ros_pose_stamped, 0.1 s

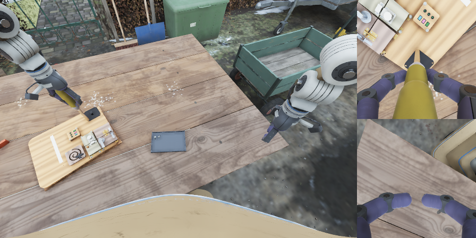R 339 -322 116, 0 0 -100, -76 65 0, 12, tips 0 -14 130, 0 14 131. L 460 411 149, 2 -1 -100, 19 98 0, 22, tips 0 20 145, 0 -19 146. Base. Head 0 57. Camera 90 -1 605, 54 0 -84, 0 -100 0
right_pose: {position: {x: 0.3390, y: -0.3220, z: 0.1164}, orientation: {x: 0.421, y: -0.907, z: 0.000, w: 0.002}}
right_gripper: {position: 0.0120}
right_thumb: {thumb_x: 0.0000, thumb_y: -0.0144, thumb_z: 0.1302}
right_index: {index_x: 0.0000, index_y: 0.0142, index_z: 0.1308}
left_pose: {position: {x: 0.4603, y: 0.4115, z: 0.1485}, orientation: {x: 0.097, y: 0.995, z: -0.002, w: 0.011}}
left_gripper: {position: 0.0216}
left_thumb: {thumb_x: 0.0000, thumb_y: 0.0196, thumb_z: 0.1451}
left_index: {index_x: 0.0000, index_y: -0.0186, index_z: 0.1461}
base: {forward: 0.0000, left: 0.0000, turn_left: 0.000}
head: {pan: -0.001, tilt: 0.994}

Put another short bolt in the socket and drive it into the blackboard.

right_pose: {position: {x: 0.3390, y: -0.3224, z: 0.1162}, orientation: {x: 0.421, y: -0.907, z: -0.001, w: 0.002}}
right_gripper: {position: 0.0121}
right_thumb: {thumb_x: 0.0000, thumb_y: -0.0150, thumb_z: 0.1296}
right_index: {index_x: 0.0000, index_y: 0.0135, index_z: 0.1309}
left_pose: {position: {x: 0.4581, y: 0.4116, z: 0.1384}, orientation: {x: 0.098, y: 0.995, z: -0.003, w: 0.009}}
left_gripper: {position: 0.0068}
left_thumb: {thumb_x: 0.0000, thumb_y: -0.0106, thumb_z: 0.1298}
left_index: {index_x: 0.0000, index_y: 0.0249, index_z: 0.1187}
